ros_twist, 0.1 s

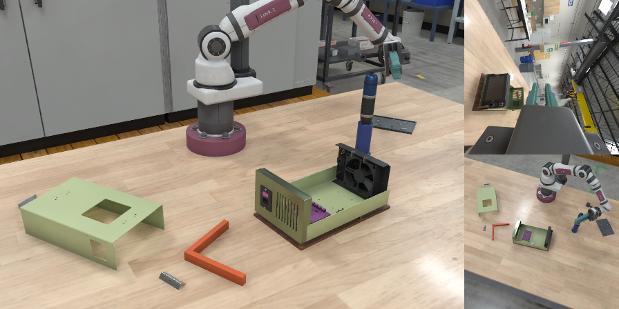R 350 297 262, 74 -67 1, -14 -14 98, 14. Camera 1120 -579 583, -78 44 -44, 49 87 0

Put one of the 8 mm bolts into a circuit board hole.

twist: {linear: {x: -0.049, y: 0.082, z: -0.055}, angular: {x: -0.53, y: 0.18, z: 0.43}}
gripper: {position: 0.014}
